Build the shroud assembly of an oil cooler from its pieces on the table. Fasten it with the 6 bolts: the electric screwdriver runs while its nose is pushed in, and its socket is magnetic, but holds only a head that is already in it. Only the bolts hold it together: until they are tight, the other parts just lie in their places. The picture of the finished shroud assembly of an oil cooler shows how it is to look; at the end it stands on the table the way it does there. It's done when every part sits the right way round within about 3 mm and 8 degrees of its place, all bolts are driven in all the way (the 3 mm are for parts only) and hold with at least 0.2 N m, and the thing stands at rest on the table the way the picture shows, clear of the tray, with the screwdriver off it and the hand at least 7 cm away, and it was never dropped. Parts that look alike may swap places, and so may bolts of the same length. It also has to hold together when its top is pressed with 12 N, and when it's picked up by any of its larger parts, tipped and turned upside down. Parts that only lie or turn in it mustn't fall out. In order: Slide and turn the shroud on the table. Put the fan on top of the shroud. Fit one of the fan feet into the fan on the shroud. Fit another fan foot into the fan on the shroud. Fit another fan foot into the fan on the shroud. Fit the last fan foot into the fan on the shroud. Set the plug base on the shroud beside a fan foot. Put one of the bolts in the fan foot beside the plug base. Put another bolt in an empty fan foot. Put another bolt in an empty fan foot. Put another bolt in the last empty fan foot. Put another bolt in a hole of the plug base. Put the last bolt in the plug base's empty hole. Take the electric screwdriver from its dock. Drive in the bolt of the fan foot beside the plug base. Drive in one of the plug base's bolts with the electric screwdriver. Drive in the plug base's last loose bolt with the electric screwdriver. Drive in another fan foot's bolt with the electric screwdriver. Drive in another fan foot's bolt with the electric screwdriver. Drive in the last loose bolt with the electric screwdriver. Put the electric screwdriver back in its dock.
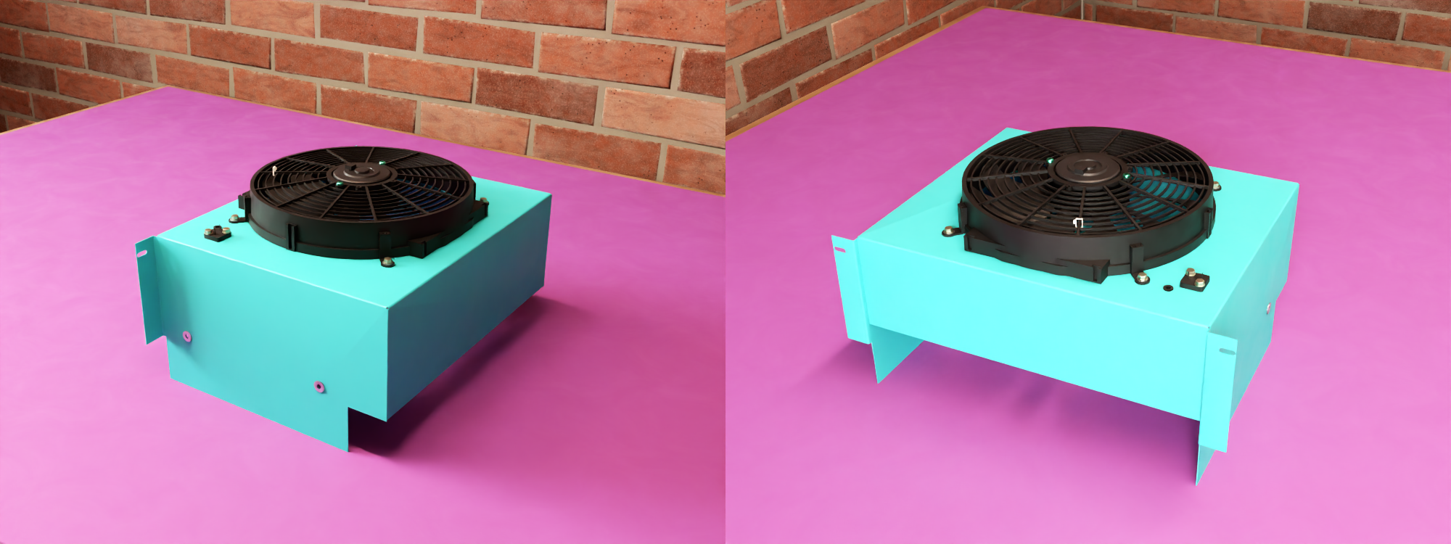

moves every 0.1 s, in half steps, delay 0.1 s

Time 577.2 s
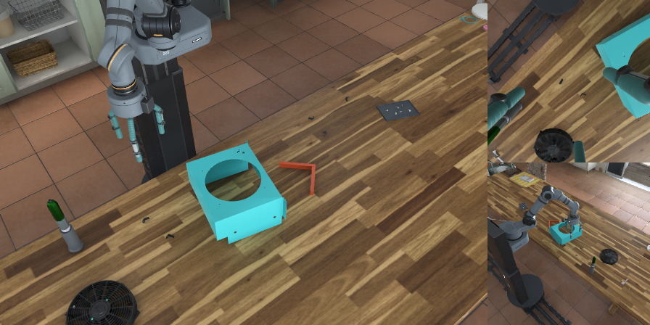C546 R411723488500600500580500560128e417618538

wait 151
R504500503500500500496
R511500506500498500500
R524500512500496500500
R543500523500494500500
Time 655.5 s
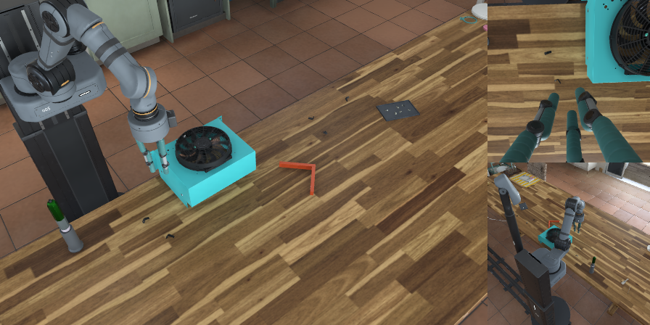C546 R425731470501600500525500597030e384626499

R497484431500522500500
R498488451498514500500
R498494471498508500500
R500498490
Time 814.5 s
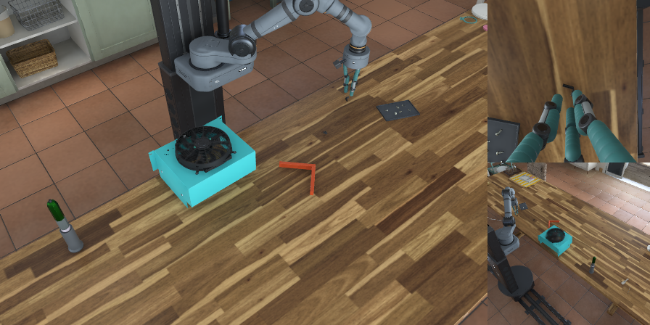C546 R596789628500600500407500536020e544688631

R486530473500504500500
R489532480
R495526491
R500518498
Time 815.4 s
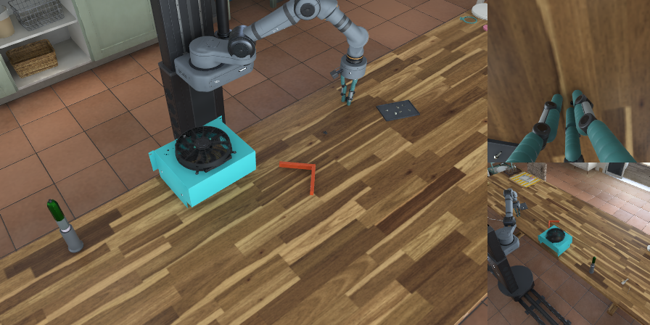C546 R594798624500600500407500538020e545691628

hold
hold
hold
hold
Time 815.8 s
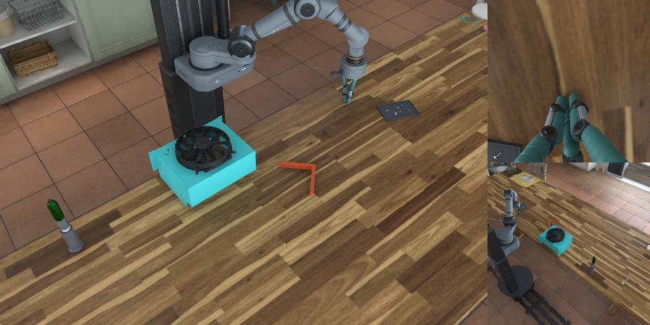C546 R594798624500600500407500538006e545691628

R500500500500500500497
hold
hold
hold
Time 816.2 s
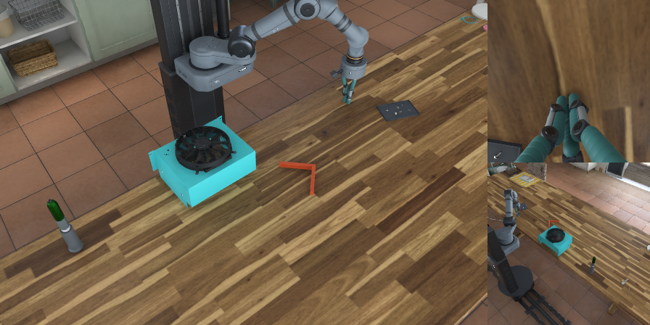C546 R594798624500600500407500538005e545691628

hold
hold
R500496500
R500486500
R491474492498502502500
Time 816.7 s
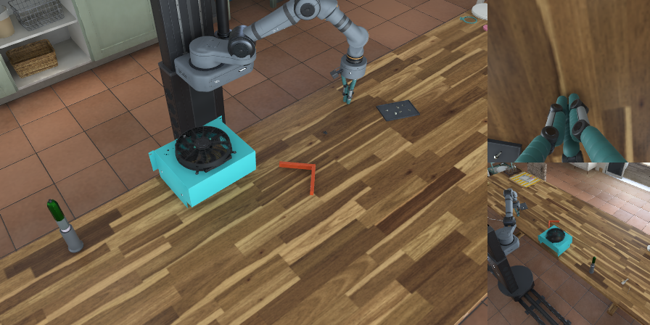C546 R594797624500600500407500538005e545691628

R476464476493506507500
R458460457490514515500
R443464440485522520500
R432468430480526523500
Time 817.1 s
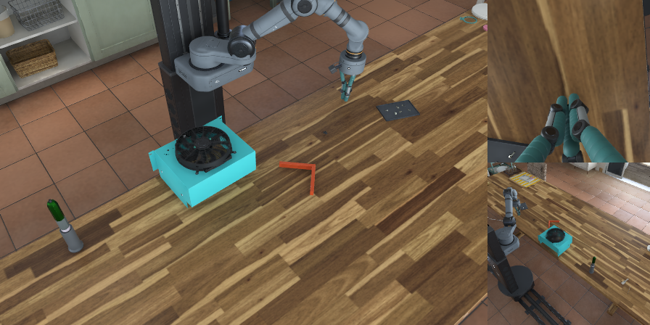C546 R589790619495600496410497543005e542687627

R425470427477526527500
R423474427477526527500
R423476427478526525500
R423476425478526525500
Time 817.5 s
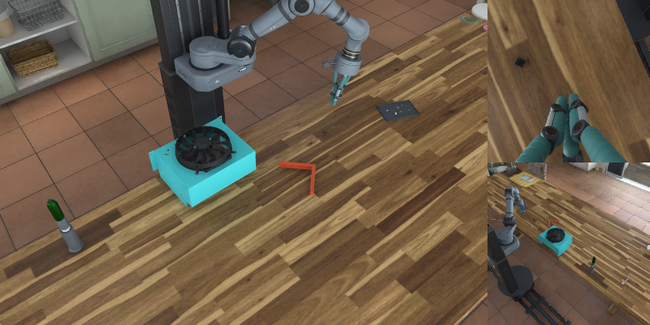C546 R574783603476596484421491560005e540685623

R423474427477526527500
R424472429477526527500
R424470429477526527500
R425470427478526525500
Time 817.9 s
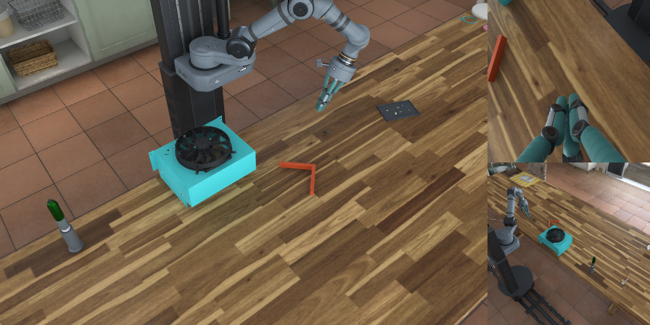C546 R557778587456587476436489576005e540686618

R427472427478524525500
R426472429476522524500
R427472427470518521500
R425472427466514521500
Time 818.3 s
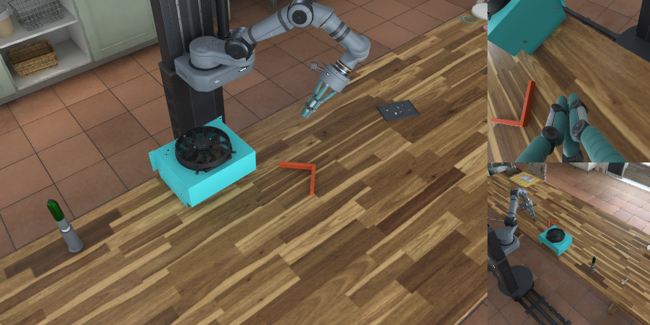C546 R541771572437573473453492588005e539689609

R424472429464512521500
R426470429464510521500
R426470429464510521500
R427472427465512519500
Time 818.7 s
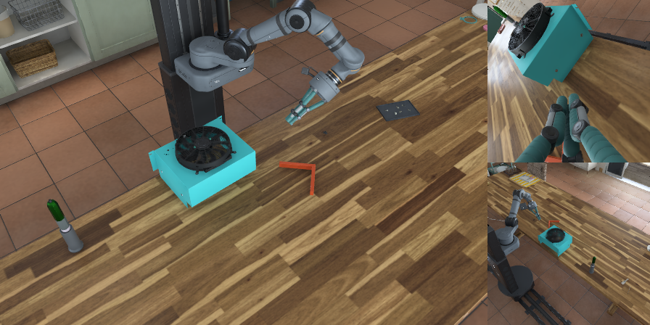C546 R525765556425555463461509592005e537689603

R427472427465512519500
R427472427464512521500
R429470428464512521500
R431470428465510519500
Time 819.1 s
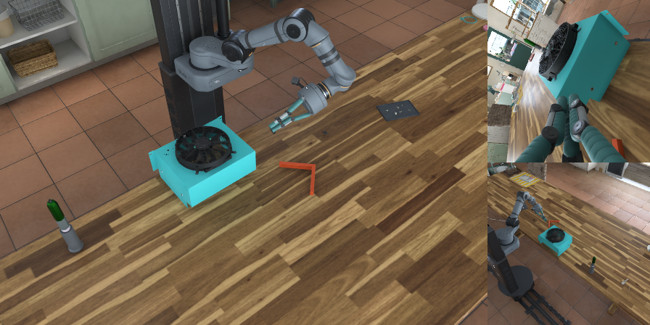C546 R509758540415534459467529590005e535694593

R431472428462512520500
R439482437469510519500
R457502454480506513500
R476516474
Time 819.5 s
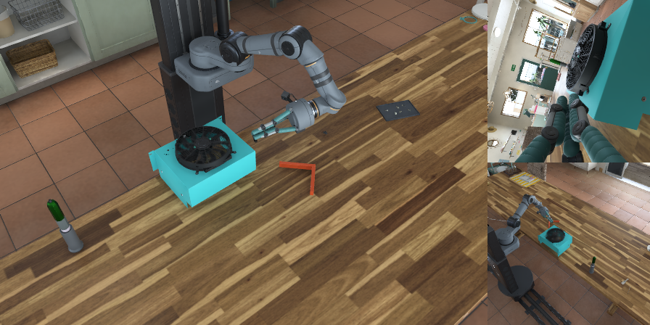C546 R494753525409511461470547583005e531702580

R490526488496500501500
R496526497
R500520500
R500512500
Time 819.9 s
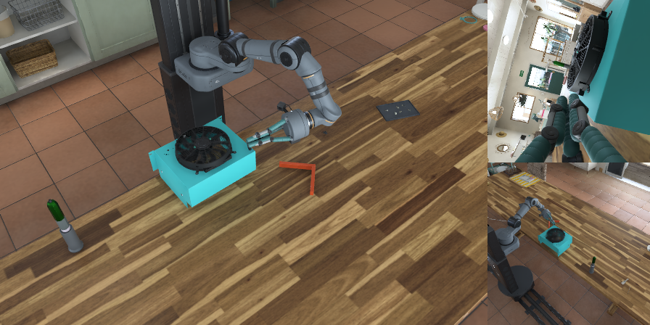C546 R491758521408507462470550581005e530708575

hold
hold
hold
hold
hold
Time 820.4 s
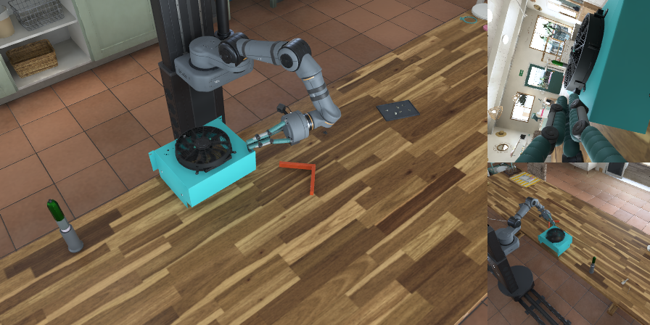C546 R491759521408507461470550581005e530709575

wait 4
R500502502
R497506506
R497506506
R498504502
R500504500
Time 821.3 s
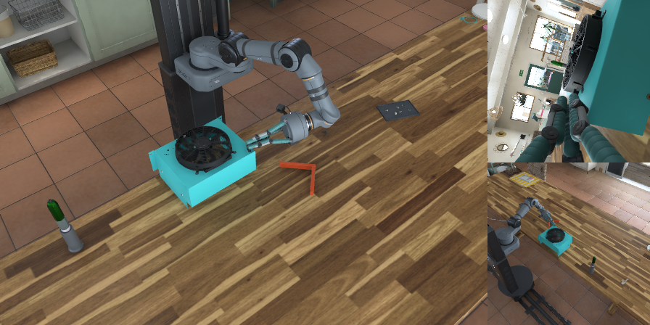C546 R490760522408507461470550581005e531709575

R500504500
R500504500
R500504500
R500504500
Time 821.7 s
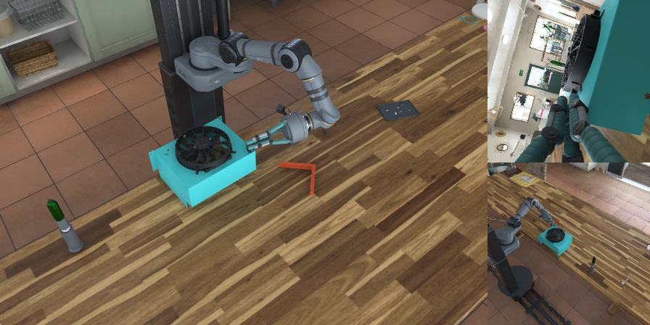C546 R490761522408507461470550581005e531710575

R500500500
hold
hold
hold
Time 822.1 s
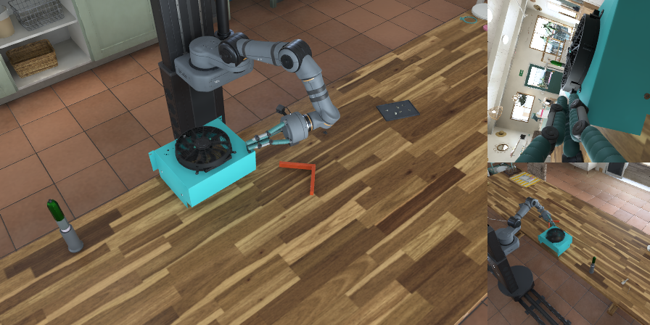C546 R490761522408507461470550581005e531710575

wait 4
R500500500500500500509
R500500498
hold
hold
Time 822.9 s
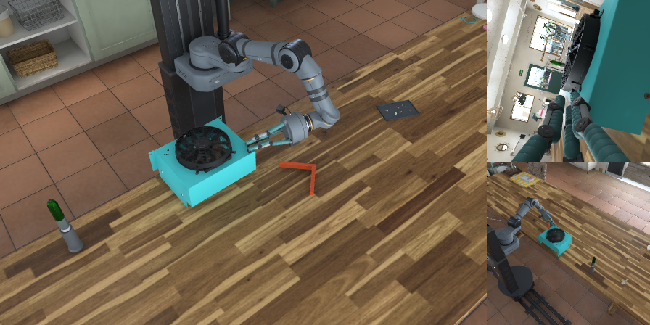C546 R490761522408507461470550581016e531710575

hold
R500496500
R500490500
R500480502
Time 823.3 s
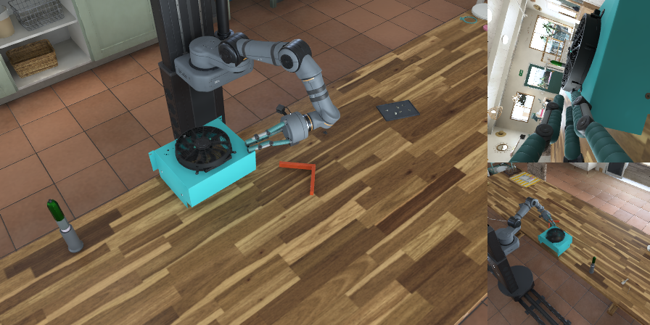C546 R490760522408507461470550581015e531710575

R502468502500500500504
R502468500513496492500
R500480498531490481500
R498492500541486472500
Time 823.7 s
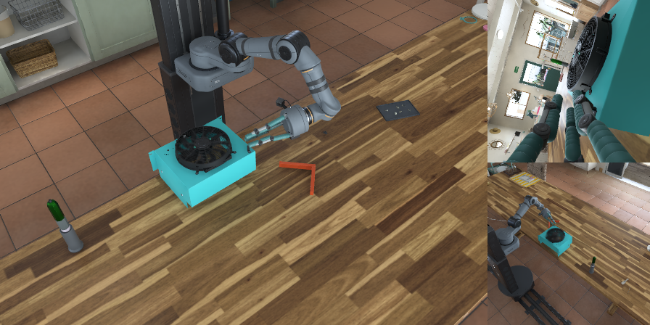C546 R491755522409514460470545584019e529703577

R498498500546486469500
R500498498548486467500
R502498498548486465500
R502498500548486465500
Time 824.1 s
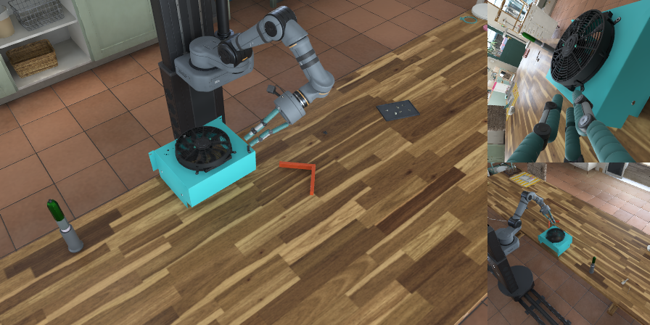C546 R490754522421548461468521592019e518684582

R502496500548486467500
R504496499544480467500
R504498499538474464500
R502498500533470461500
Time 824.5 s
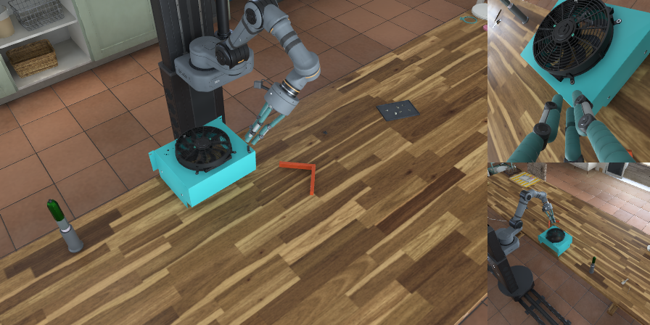C546 R491753522442577473457499590019e503673584

R502498500531468458500
R504496501531468458500
R504496501531468460500
R504496501528468462500
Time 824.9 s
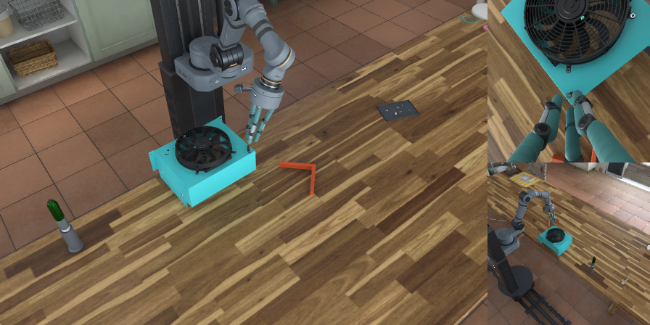C546 R492752522473595484435495576019e487667585

R504496503526472466500
R503496505521480473500
R501498504515486482500
R502500502508492489500
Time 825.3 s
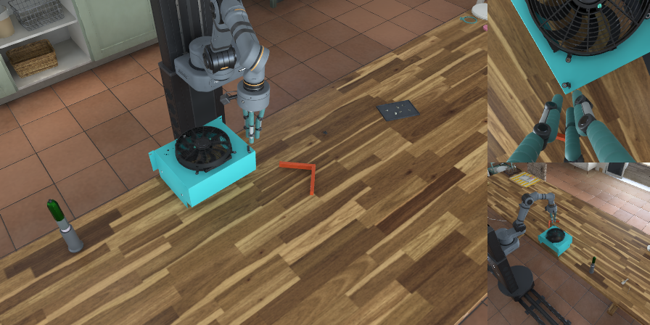C546 R492751522497600497422499562019e476666579

hold
hold
hold
hold
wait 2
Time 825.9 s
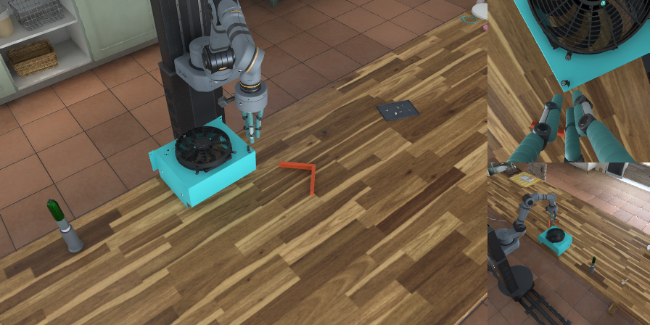C546 R493751522500600499420501560019e474667578

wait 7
R496508499
R490520498502496502500
R486530498502494502500
R488536498500494500500
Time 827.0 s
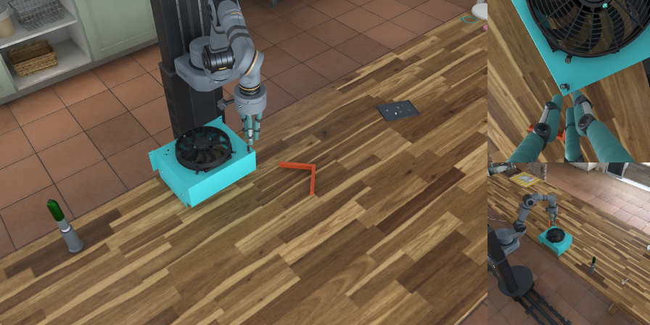C546 R491754522499600500419499559019e474667577

R492530501
R496520501
R500510500
hold
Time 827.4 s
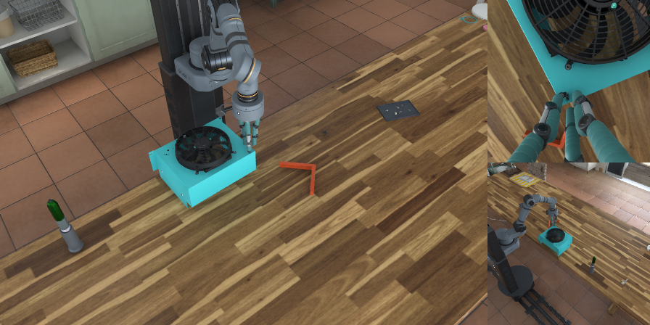C546 R490760522500600500418500557019e473668576

hold
R500500500500500500481
hold
hold
hold
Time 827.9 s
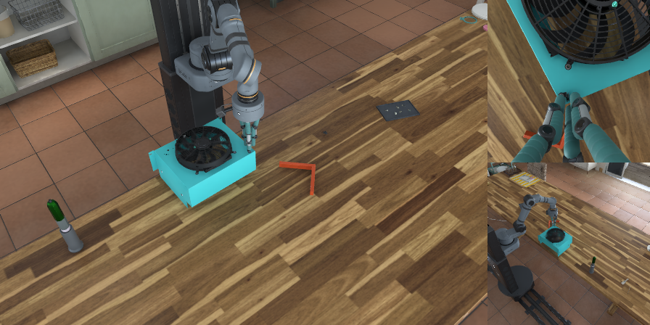C546 R490760522500600500418500557007e473668576

hold
hold
hold
hold
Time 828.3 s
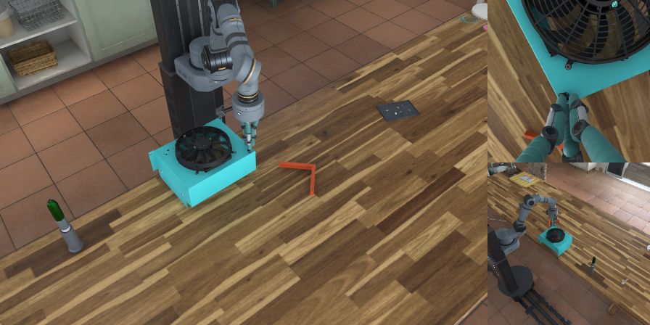C546 R490760522500600500418500557005e473668576

hold
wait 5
R500494500
R498484500
R496472501500502500500
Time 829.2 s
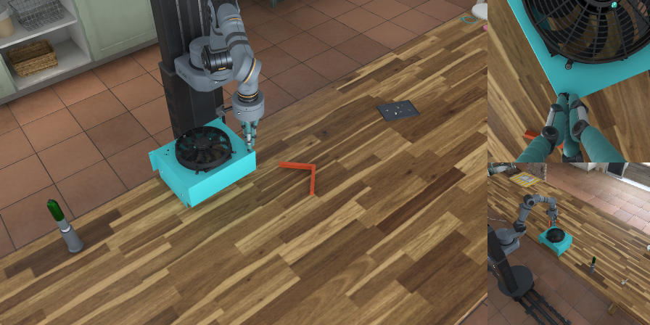C546 R490759522500600500418500557005e473668576

R489456502500510500500
R484444501500524500500
R475442502502540500500
R467444503502552500500
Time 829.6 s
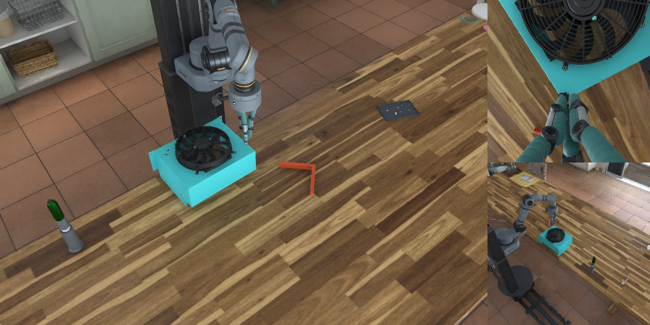C546 R487749523500600500426500568005e471666578

R459450503500558500500
R451460504500558500500
R441474503502558500500
R435486500502558500500
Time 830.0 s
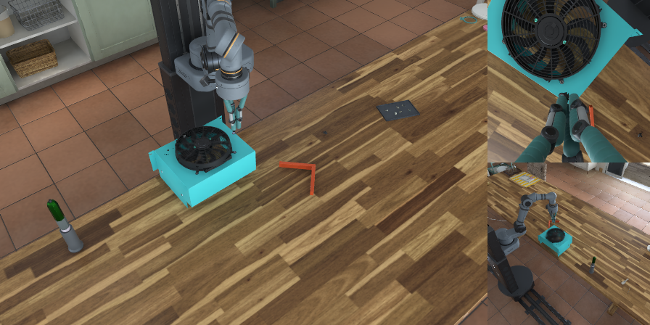C546 R477739523500600499461501592005e467664581

R429494499502558500500
R427498500502556500500
R425498502500556502500
R424500506500556502500
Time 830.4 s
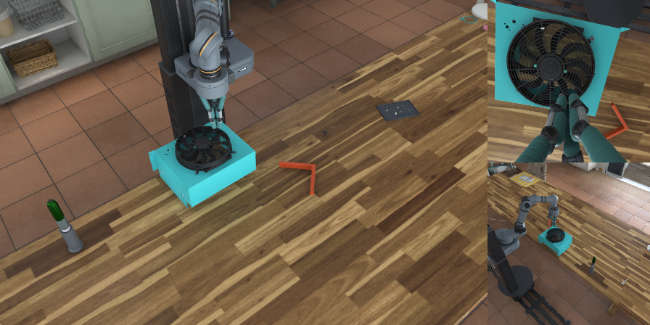C546 R462737523501600500505500600005e461664582

R428500509500556502500
R428502507500558500500
R428502505502558500500
R431504503502556500500
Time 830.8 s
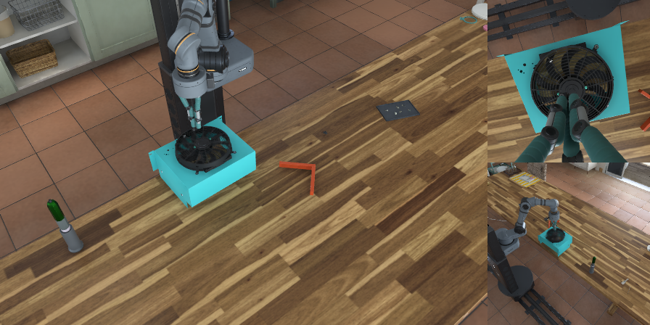C546 R446737525500600500547500588005e455663583

R435508502500556502500
R439518502500556502500
R441536505500558500500
R449548502500552500500
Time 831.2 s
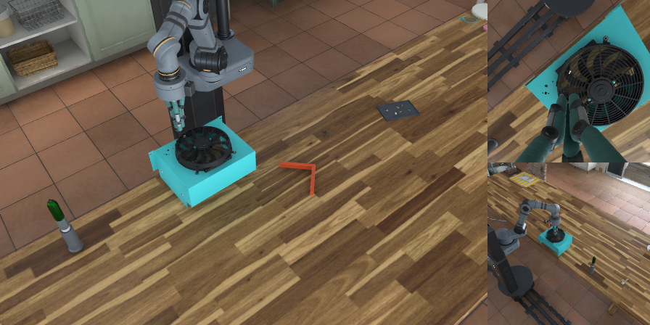C546 R432741525500600500580500560005e449664582

R465548500500540502500
R484542501500524502500
R498536502498510502500
R502528500
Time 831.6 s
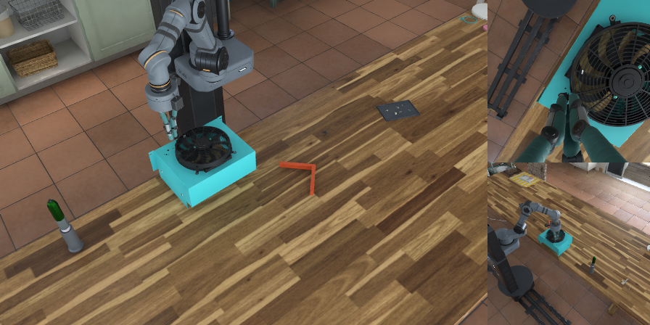C546 R425751526500600501593499537005e446665579

R502518500
R502510500
hold
hold
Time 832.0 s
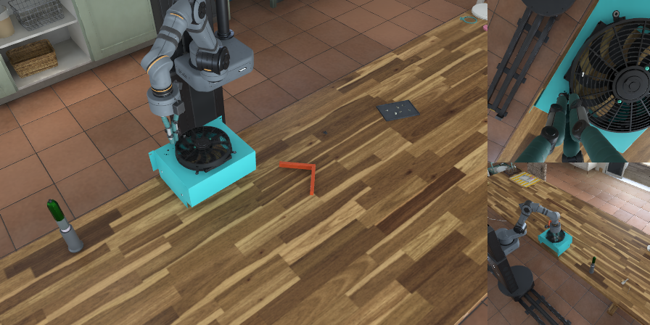C546 R425755526500600500593500537005e447666579

R500500500
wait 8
R500500498
R503500496
R505502497
hold
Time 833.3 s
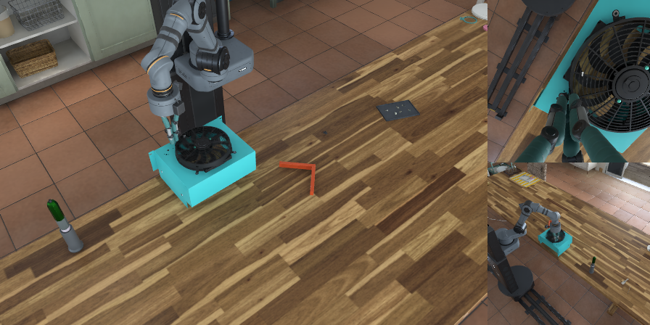C546 R426755525500600500593500537005e447666579

hold
R500502500
hold
R500502498
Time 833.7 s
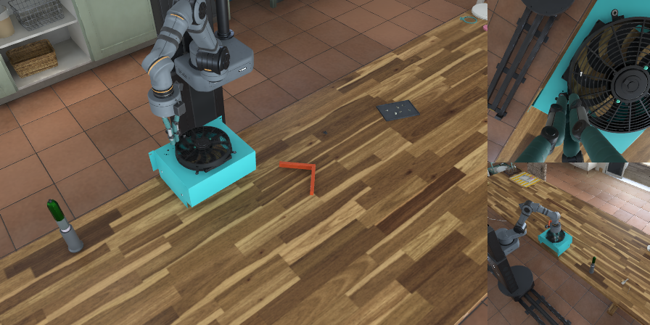C546 R426755525500600500593500537005e447666578

R500502498
hold
R500502500
R502504502
hold
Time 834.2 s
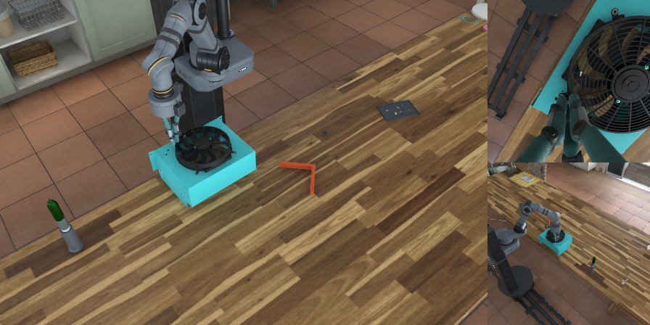C546 R426755525500600500593500537005e447666578

hold
hold
hold
R500498498
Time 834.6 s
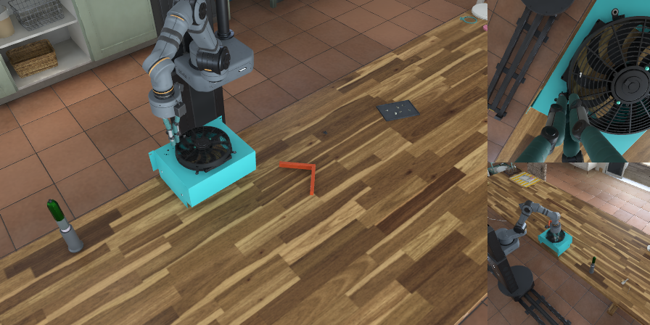C546 R426756525500600500593500537005e447666578

R501500496
R500502498
R502502500
R502502502
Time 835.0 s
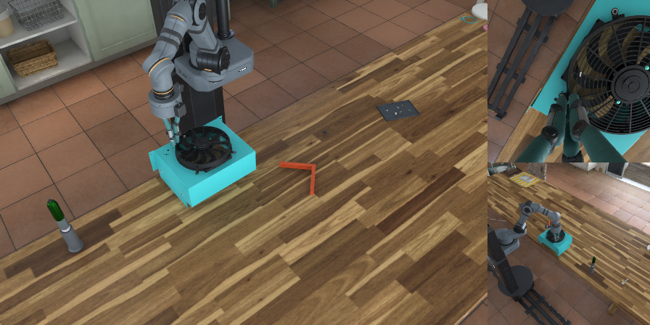C546 R426756525500600500593500537005e447666578

hold
R502502502
hold
R500502500
